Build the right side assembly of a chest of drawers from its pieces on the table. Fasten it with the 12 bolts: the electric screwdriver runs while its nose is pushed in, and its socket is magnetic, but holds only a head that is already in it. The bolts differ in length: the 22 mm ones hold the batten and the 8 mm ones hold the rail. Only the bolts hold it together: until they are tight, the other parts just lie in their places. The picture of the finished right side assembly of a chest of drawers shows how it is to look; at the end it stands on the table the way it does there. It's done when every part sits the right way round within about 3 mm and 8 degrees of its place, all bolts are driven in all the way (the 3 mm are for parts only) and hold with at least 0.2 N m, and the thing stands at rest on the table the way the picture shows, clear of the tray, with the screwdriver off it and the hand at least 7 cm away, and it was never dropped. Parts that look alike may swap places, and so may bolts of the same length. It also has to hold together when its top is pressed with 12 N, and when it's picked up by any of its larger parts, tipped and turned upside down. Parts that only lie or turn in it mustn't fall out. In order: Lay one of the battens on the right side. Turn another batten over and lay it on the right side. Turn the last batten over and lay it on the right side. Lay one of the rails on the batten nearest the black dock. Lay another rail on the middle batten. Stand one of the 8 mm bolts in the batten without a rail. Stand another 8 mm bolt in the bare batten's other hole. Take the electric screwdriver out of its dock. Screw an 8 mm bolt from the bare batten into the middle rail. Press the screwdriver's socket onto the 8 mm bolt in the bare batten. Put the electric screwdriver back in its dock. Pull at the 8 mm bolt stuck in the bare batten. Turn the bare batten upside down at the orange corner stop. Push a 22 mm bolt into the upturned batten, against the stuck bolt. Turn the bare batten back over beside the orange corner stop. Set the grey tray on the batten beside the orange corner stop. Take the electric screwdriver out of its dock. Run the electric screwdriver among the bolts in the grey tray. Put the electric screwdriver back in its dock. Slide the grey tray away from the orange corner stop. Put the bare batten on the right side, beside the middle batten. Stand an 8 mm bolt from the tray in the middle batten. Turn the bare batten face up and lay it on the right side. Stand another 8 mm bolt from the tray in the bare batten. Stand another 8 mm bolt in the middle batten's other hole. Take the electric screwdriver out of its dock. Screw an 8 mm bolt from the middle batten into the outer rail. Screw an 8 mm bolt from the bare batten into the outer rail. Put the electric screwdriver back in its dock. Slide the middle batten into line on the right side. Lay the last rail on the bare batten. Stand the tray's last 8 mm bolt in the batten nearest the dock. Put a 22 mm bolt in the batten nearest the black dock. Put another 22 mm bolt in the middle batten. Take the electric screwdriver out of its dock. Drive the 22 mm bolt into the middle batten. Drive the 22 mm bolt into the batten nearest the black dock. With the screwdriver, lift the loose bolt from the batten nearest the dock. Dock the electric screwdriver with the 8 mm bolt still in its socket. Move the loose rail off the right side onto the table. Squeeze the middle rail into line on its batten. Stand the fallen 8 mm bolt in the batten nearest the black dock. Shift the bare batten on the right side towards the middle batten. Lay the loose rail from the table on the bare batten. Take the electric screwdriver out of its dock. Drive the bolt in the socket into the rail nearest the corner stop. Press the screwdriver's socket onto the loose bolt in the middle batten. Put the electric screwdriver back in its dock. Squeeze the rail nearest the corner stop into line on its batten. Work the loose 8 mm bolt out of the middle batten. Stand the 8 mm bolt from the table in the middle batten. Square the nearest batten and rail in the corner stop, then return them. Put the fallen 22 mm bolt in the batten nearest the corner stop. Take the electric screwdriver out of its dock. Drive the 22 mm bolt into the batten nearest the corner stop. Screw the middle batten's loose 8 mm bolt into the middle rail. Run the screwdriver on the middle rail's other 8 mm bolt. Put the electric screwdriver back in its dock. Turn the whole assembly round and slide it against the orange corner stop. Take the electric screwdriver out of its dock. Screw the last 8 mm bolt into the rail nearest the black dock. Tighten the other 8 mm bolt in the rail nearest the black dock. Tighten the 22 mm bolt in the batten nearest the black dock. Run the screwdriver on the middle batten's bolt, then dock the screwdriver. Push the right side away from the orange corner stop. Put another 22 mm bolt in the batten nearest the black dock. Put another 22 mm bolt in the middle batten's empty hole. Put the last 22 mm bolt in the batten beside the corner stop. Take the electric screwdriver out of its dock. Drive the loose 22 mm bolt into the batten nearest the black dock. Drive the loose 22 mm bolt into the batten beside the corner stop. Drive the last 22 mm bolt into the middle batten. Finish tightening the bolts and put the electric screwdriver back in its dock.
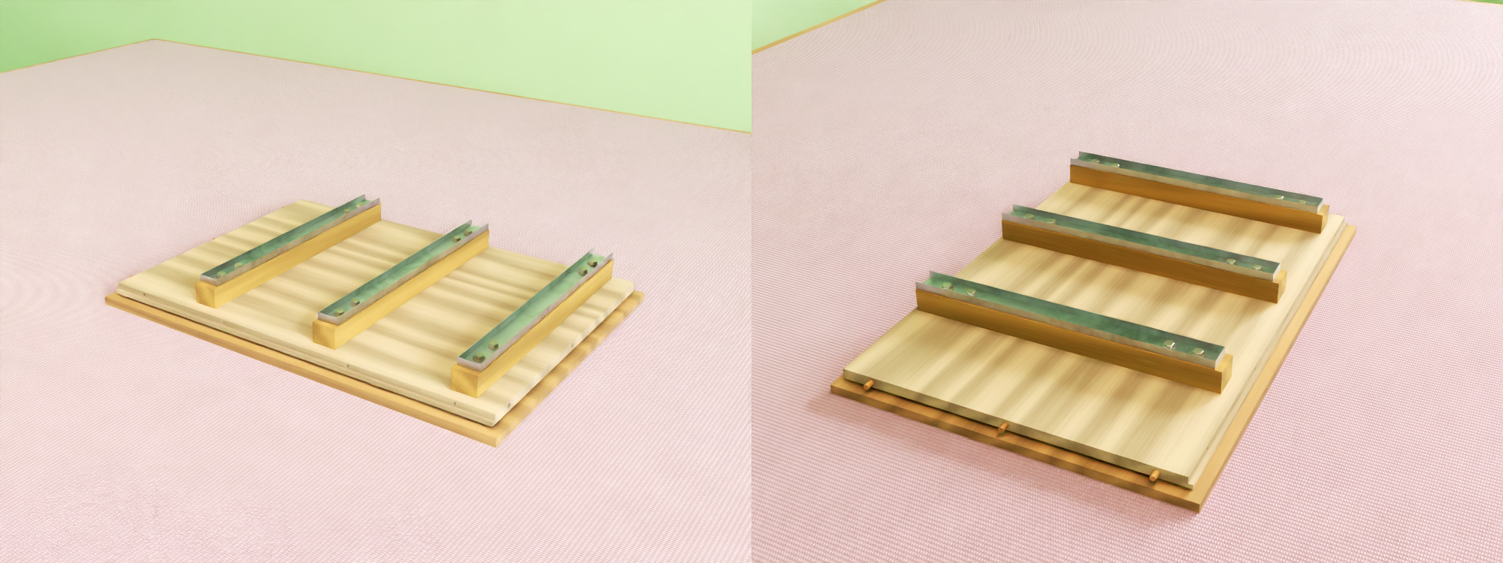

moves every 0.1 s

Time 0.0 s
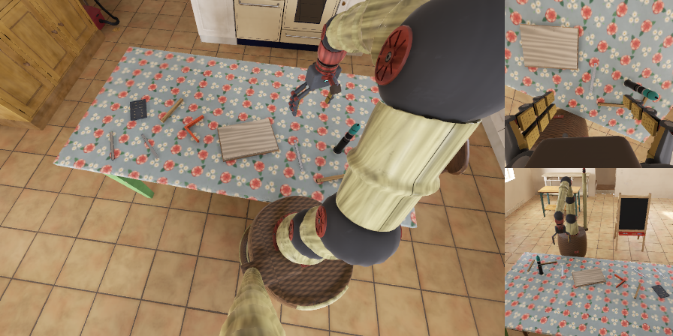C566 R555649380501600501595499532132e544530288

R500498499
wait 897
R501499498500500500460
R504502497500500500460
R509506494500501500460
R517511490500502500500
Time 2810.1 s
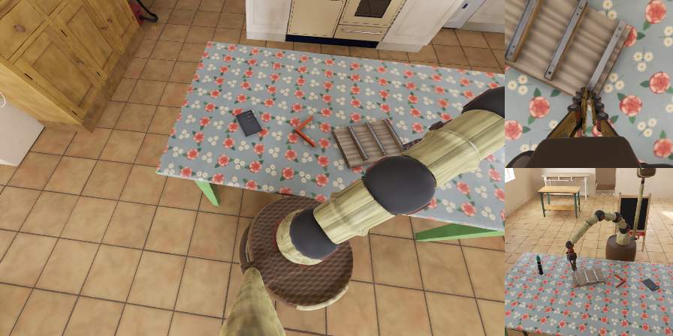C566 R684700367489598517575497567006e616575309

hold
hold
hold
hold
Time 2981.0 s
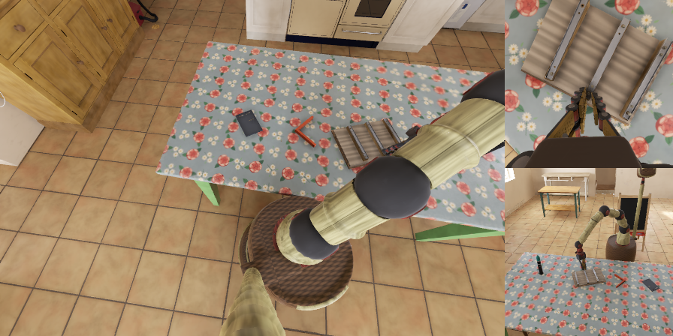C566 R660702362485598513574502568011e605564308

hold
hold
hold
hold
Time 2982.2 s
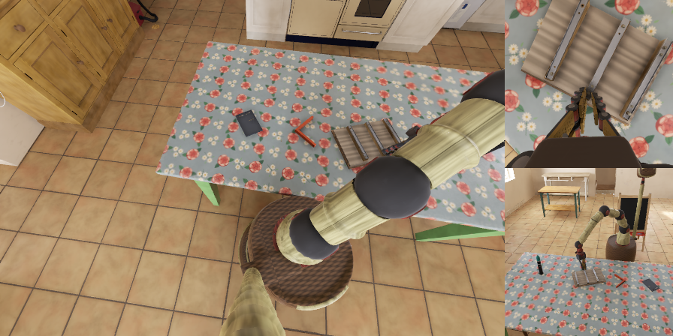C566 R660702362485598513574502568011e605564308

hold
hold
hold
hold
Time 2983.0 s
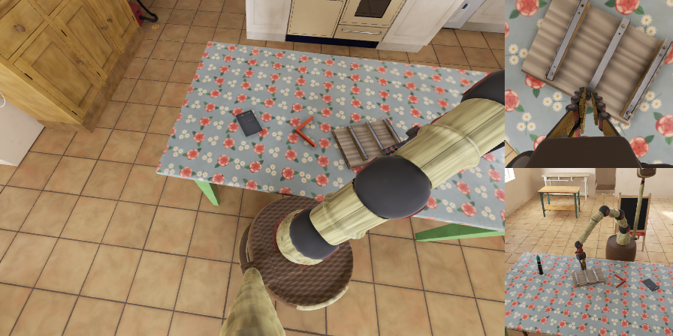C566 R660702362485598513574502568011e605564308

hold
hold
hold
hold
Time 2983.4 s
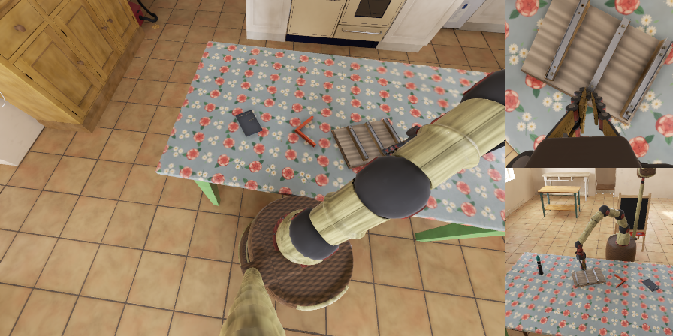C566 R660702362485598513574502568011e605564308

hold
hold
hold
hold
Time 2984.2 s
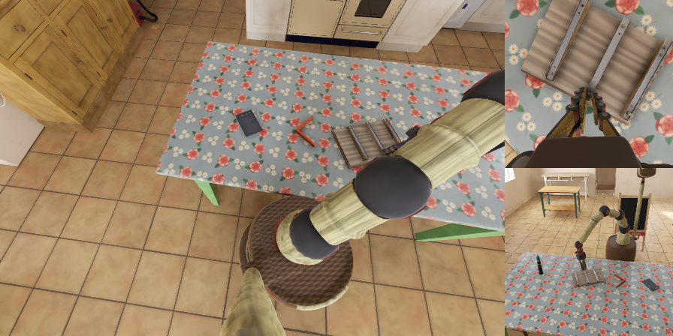C566 R660702362485598513574502568011e605564308

hold
hold
hold
hold
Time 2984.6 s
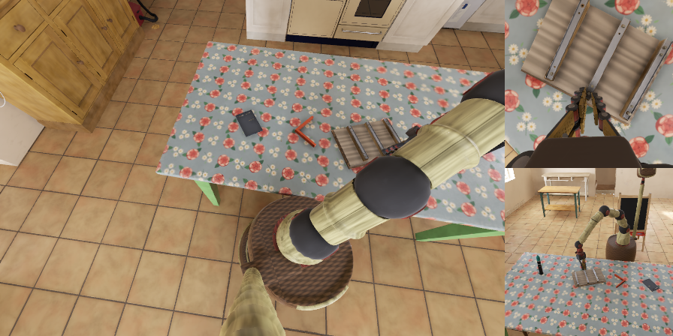C566 R660702362485598513574502568011e605564308

hold
hold
hold
hold
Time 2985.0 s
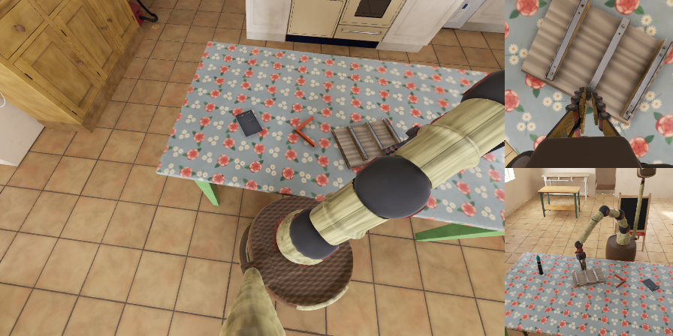C566 R660702362485598513574502568011e605564308

hold
hold
hold
hold
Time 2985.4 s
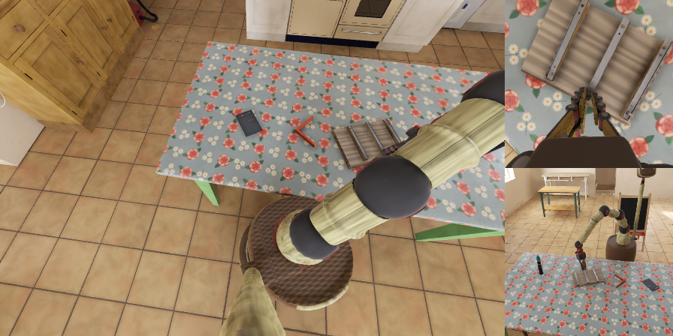C566 R660702362485598513574502568011e605564308

hold
hold
hold
hold
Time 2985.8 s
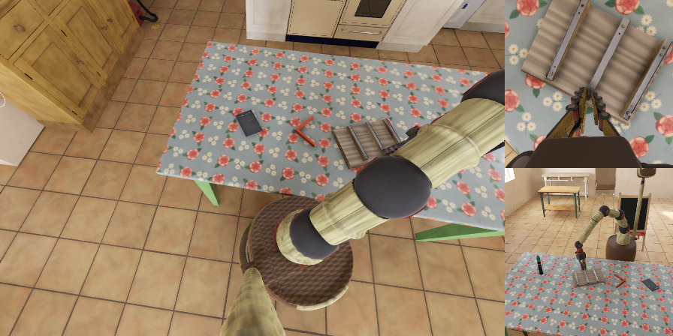C566 R660702362485598513574502568011e605564308

hold
hold
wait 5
R500496499
R500493499
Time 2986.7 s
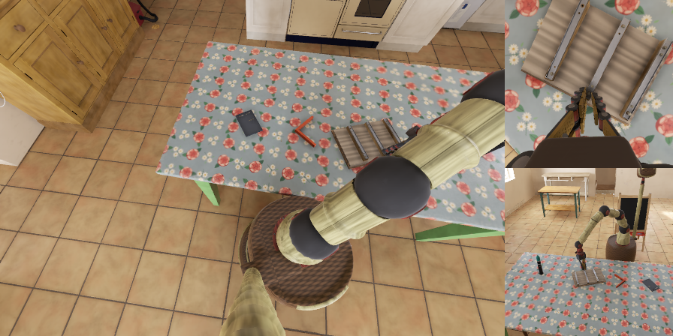C566 R660701362485598513574502568011e605564308

R500488499
R499485498
R500482498
R500482499
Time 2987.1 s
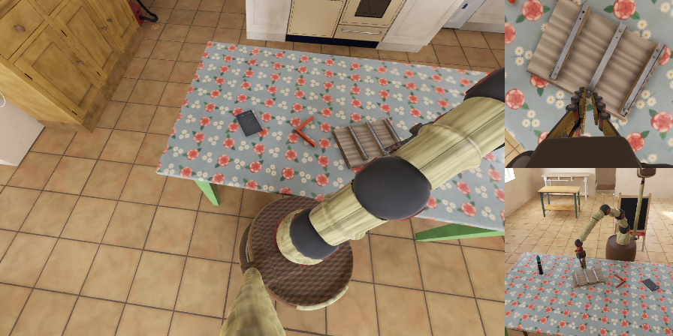C566 R660696361485598513574502568011e603561306

R499485500
R499489500
R499493499
hold
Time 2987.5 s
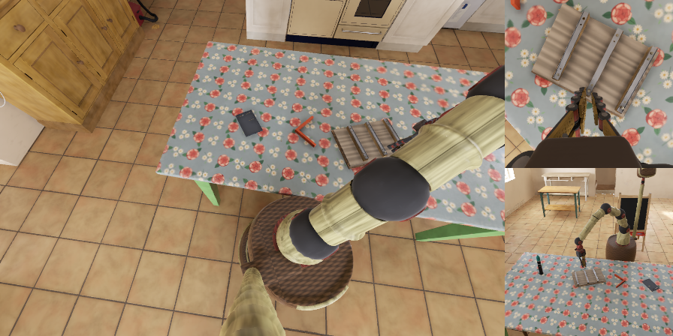C566 R660692362485598513574502568011e602559306

hold
hold
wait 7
B499498500
B497494500
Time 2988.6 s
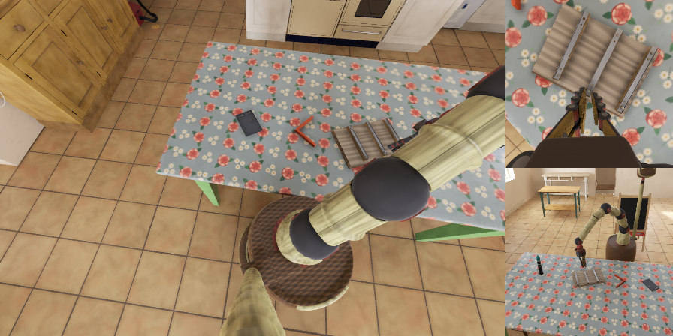C566 R660692362485598513574502568011e602559306

B494488500
B491483500
B488478500
B486473500
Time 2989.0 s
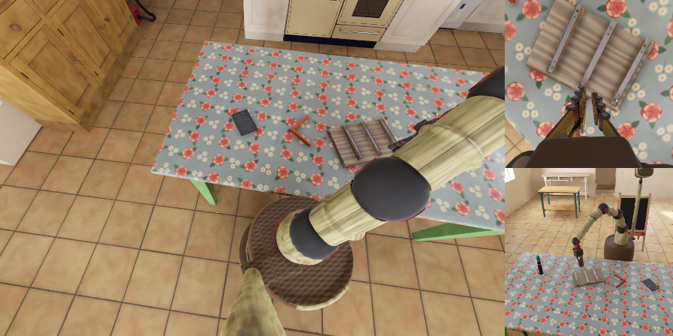C566 R660692361485598513574502568011e603559305

B484469500
B482465500
B480462500
B479459500
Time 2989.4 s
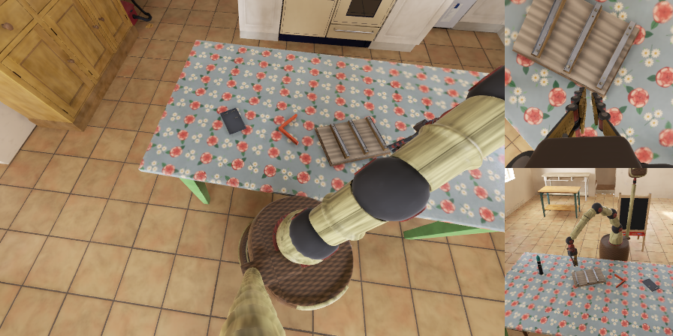C566 R660692362485598513574502568011e603559305

B478458500
B478457500
B478456500
B478456500
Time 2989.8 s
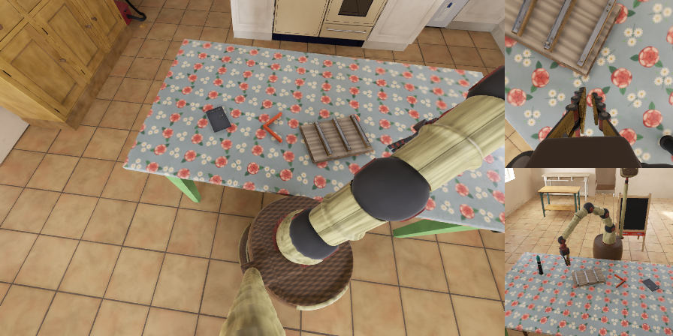C566 R660692362485598513574502568011e602559306

B478458500
R499498499 B479460500
B480462500
B482465500
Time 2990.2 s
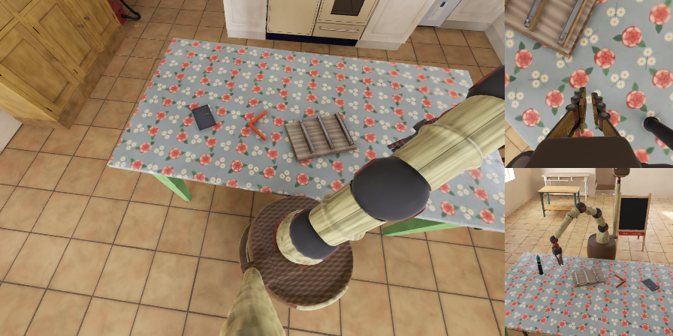C566 R659692362485598513574502568011e602559306

B484468500
B486472500
B488477500
B490483500
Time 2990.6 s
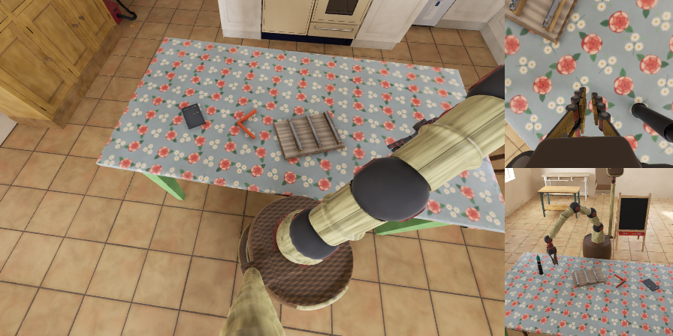C566 R659692362485598513574502568011e601559306

B493488500
B497493500
hold
hold
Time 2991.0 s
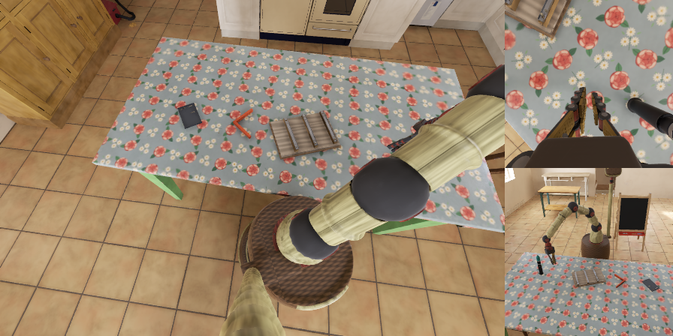C566 R659692362485598513574502568011e601559306

hold
hold
hold
hold
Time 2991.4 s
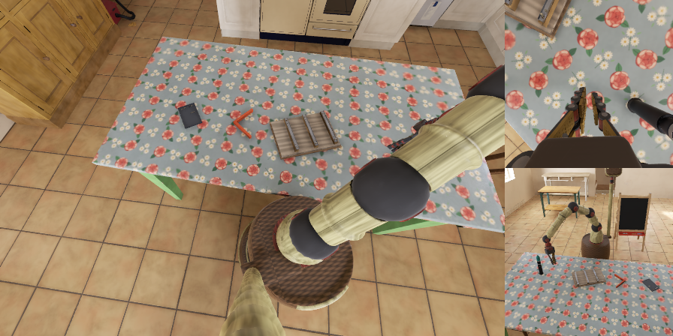C566 R660692362485598513574502568011e602559306

hold
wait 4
R500497499
R500494499
R500489499500501500500
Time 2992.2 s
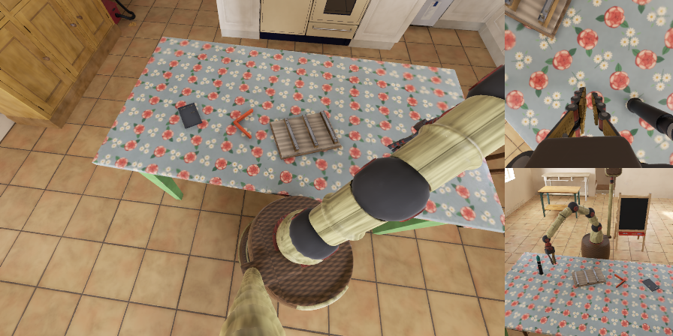C566 R660691362485598513574502568011e602558305

R501482499500504500500
R505476500500508499540
R509472500499514499540
R512470500498521499540
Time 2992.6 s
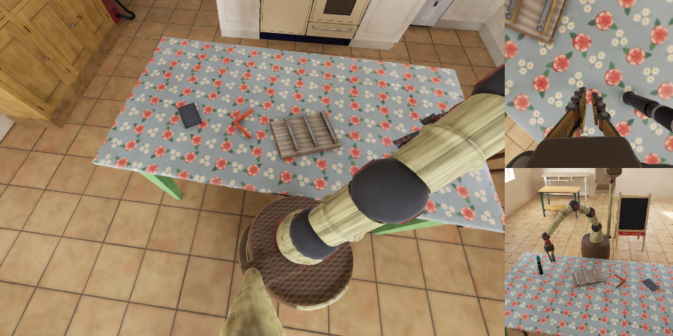C566 R662682362488598514581502558011e599555303

R516470500498527499540
R518470501498530498540
R518470502497531498540
R518470502497532499533
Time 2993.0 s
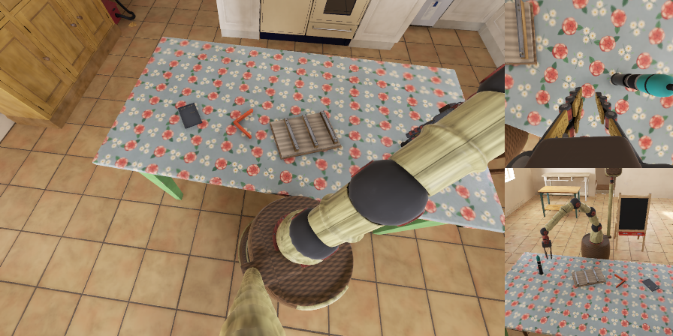C566 R670670363496599515598501519032e596550301

R519469501497533500500
R520469501497533500500
R521469501496532500500
R520470502496532500500
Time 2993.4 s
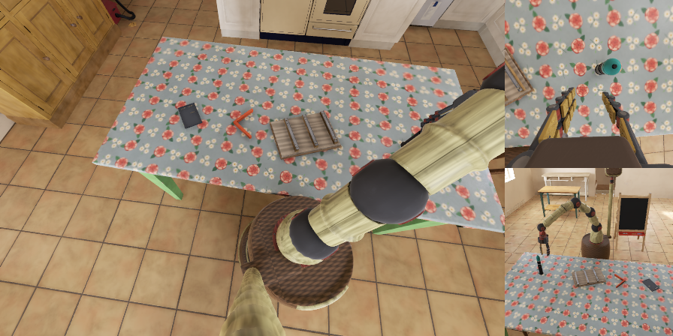C566 R679657364502599511596501471056e596549301

R520470502497533501500
R520471502497533501500
R519475504497532501500
R516482509498532501500
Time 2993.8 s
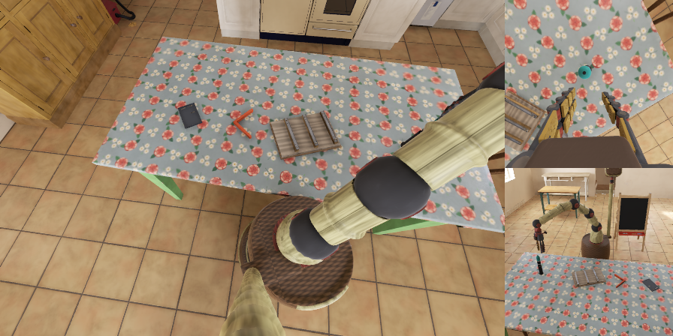C566 R687646365504600504571500430056e600552304

R513489515498532502500
R510496517498530502500
R508503518499525502500
R504505515500519501500
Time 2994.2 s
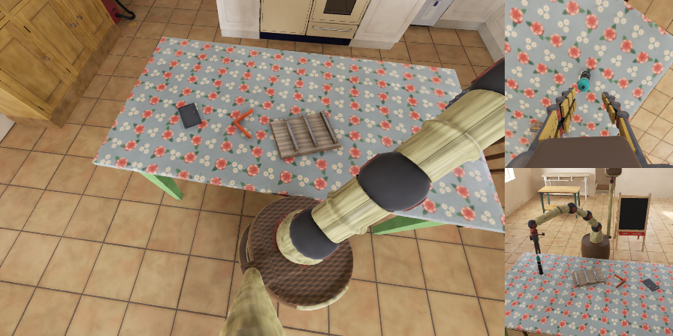C566 R692644372502600500535500406056e606560311

R502503510500513501500
R500500505500507500500
R499500501500503500500
hold
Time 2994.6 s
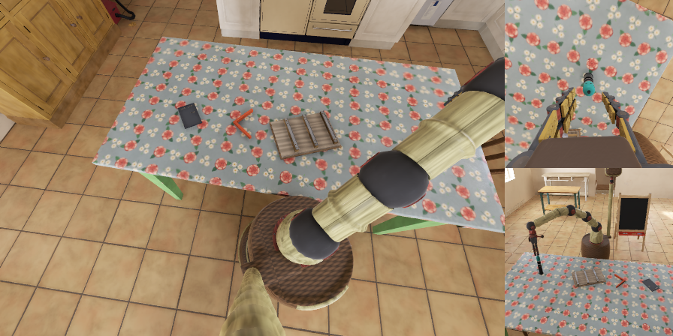C566 R693646376501600500522500403056e608563313

hold
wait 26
R500499499
R499503499
R499508498
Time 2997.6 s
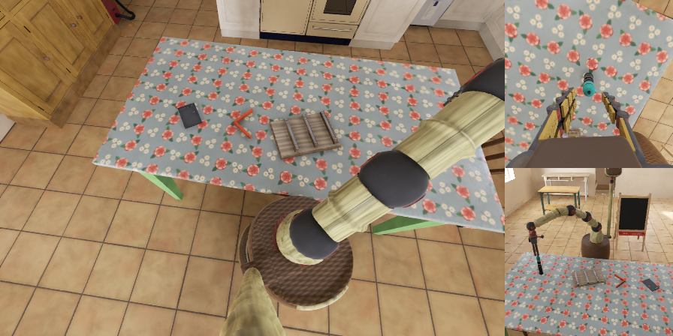C566 R693646376501600500522500403056e608564314

R498513498
R499518498
R499523498
R499526499
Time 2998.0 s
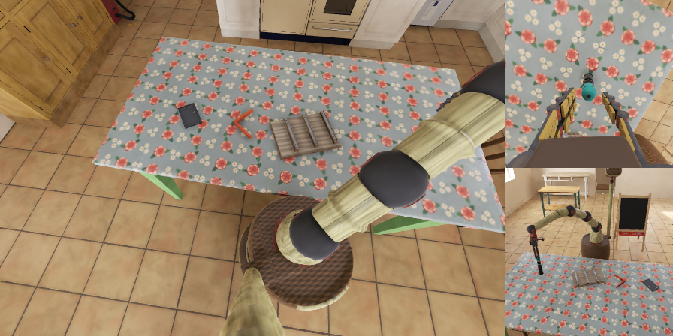C566 R693655376501600500522500403056e609565314

R499528499
R499528499
R499527499
R499528498501500500490
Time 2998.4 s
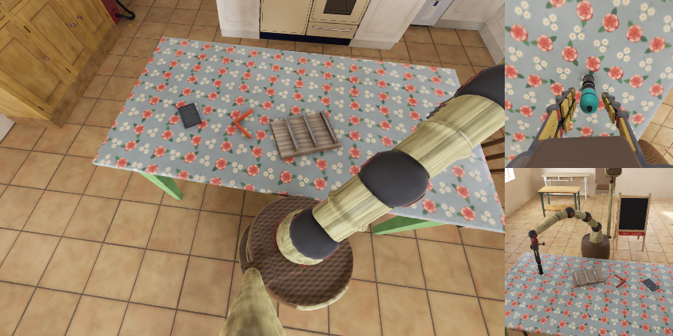C566 R693668376501600500522500403056e610569316

R499526498
R499521498
R499515499
R499510499
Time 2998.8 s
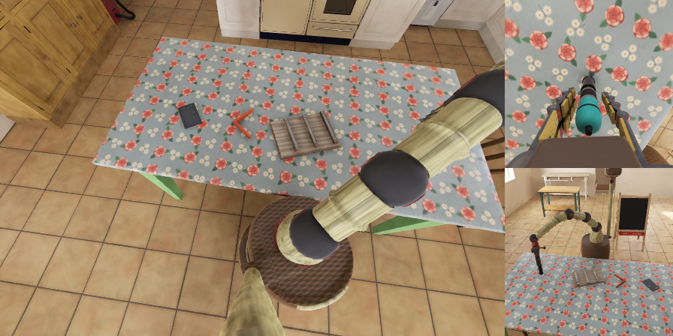C566 R693678376501600500522500403053e612572317

R499505499
R500502499
hold
hold
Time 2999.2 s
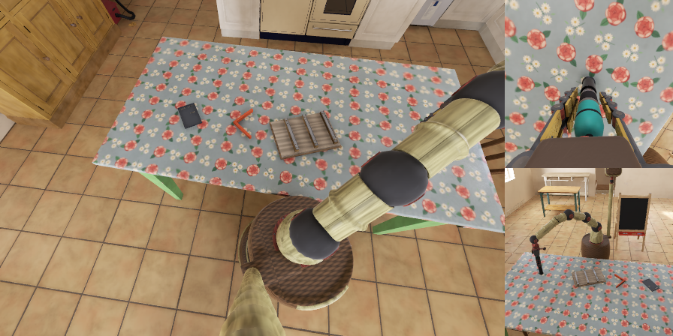C566 R693680376501600500522500403046e613573317

R499498499500500500460
R499498499500500500460
R499498499500500500460
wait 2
R499498499500500500460
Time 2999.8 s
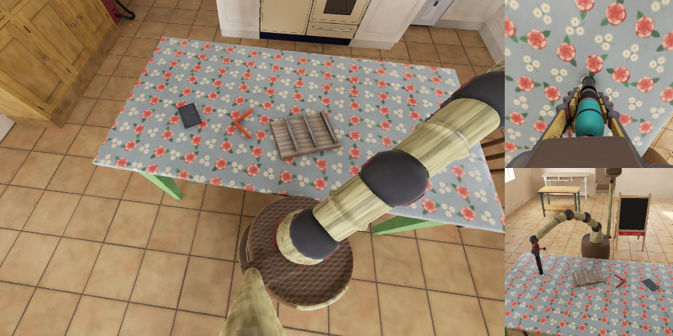C566 R693680376501600500522500403034e613573317

hold
hold
hold
hold
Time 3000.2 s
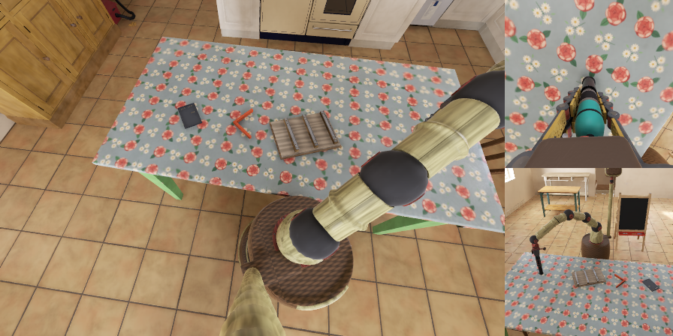C566 R693680376501600500522500403034e613573317

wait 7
R499496499
R499494499
R499490499
R499485499
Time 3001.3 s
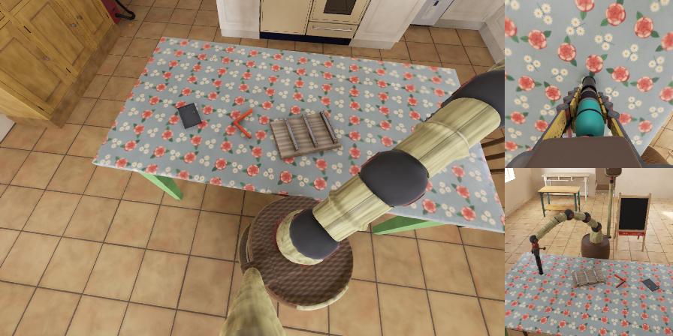C566 R692679376501600500522500403034e612573317

R500479498
R500475498
R500470499
R499468499
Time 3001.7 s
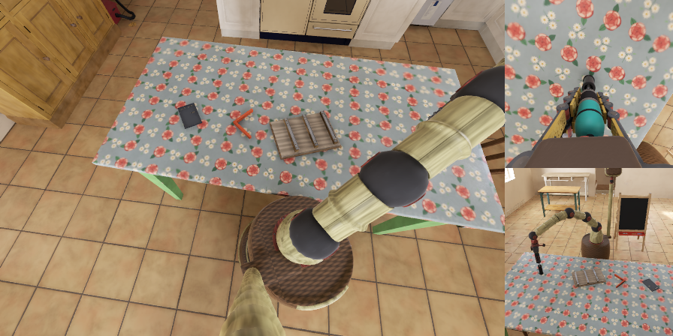C566 R693668376501600500522500403034e611570316

R499465499
R499464498
R500464498
R500466499
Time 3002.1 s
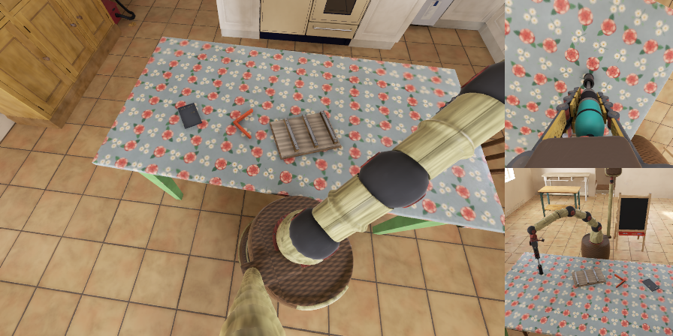C566 R693654376501600500522500403034e609566314

R499471499
R499478499
R499484498
R499489498
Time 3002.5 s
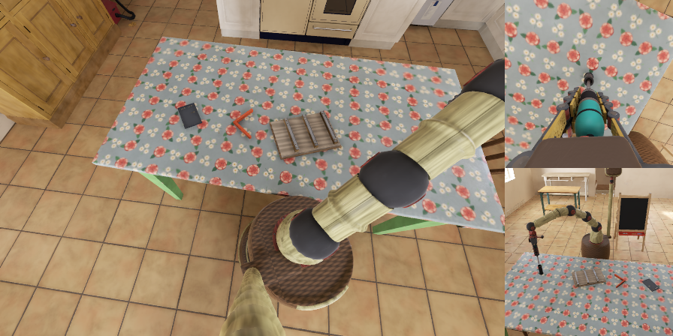C566 R693647376501600500522500403034e608564313

hold
hold
hold
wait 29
R496497498
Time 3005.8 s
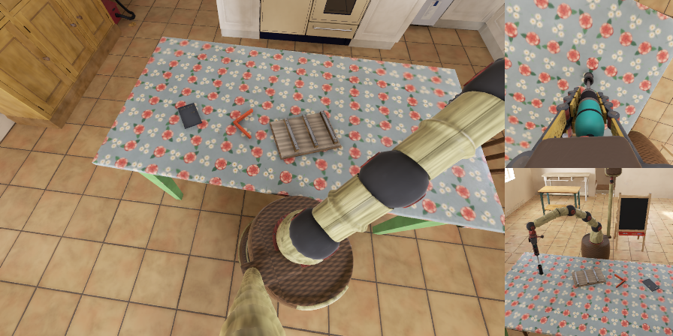C566 R693646376501600500522500403034e608564313

R490498498
R481500499
R472502499
R462504499
